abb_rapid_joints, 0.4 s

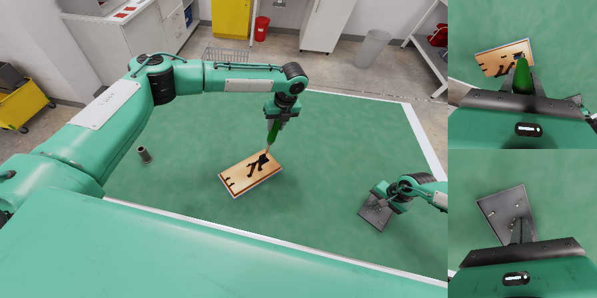R joints 67 66 -109 84 -97 49 -116, 505 -521 15, 0 0 -100, 66 75 0, 2. L joints 83 6 -94 75 83 -83 89, 625 -64 244, 2 0 -100, 34 -94 0, 33. Torso joints 748. Base. Camera 127 14 768, 56 14 -82, 23 -97 0
T_ROB_R: MoveAbsJ [67.1,65.6,-109.5,83.6,-96.8,48.9,-116.5], vmax, fine, tool0;
T_ROB_R: g_MoveTo 1.7;
T_ROB_L: MoveAbsJ [83.0,6.3,-94.0,75.0,83.3,-83.2,88.9], vmax, fine, tool0;
T_ROB_L: g_MoveTo 33.2;
Set_torso [748.0];
Set_base [0.0,0.0,0.0];

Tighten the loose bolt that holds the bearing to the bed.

T_ROB_R: MoveAbsJ [66.8,65.3,-109.5,83.2,-96.8,48.6,-116.5], vmax, fine, tool0;
T_ROB_R: g_MoveTo 0.0;
T_ROB_L: MoveAbsJ [83.6,10.3,-94.6,82.1,83.3,-83.2,92.0], vmax, fine, tool0;
T_ROB_L: g_MoveTo 23.5;
Set_torso [750.7];
